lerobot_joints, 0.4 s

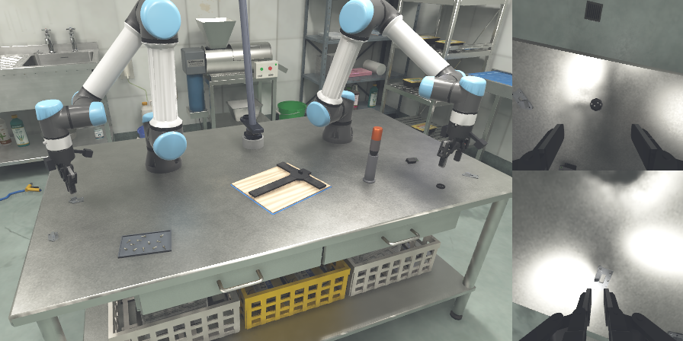R joints -84 -3 140 137 90 -19, 227 -754 62, 0 -1 -100, 91 42 0, 17. L joints -25 16 107 123 90 -14, 611 534 116, -1 0 -100, 20 -98 0, 85. Camera 1451 -522 700, -82 31 -48, 35 94 0
{"right_j1.pos": -84.3, "right_j2.pos": -2.9, "right_j3.pos": 139.8, "right_j4.pos": 137.3, "right_j5.pos": 89.8, "right_j6.pos": -19.0, "right_grip.pos": 20, "left_j1.pos": -25.5, "left_j2.pos": 16.5, "left_j3.pos": 106.7, "left_j4.pos": 123.0, "left_j5.pos": 90.0, "left_j6.pos": -13.9, "left_grip.pos": 100}

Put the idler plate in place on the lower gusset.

{"right_j1.pos": -84.6, "right_j2.pos": 1.1, "right_j3.pos": 141.4, "right_j4.pos": 142.9, "right_j5.pos": 89.8, "right_j6.pos": -19.8, "right_grip.pos": 19, "left_j1.pos": -25.5, "left_j2.pos": 16.5, "left_j3.pos": 106.7, "left_j4.pos": 123.0, "left_j5.pos": 89.9, "left_j6.pos": -13.9, "left_grip.pos": 100}
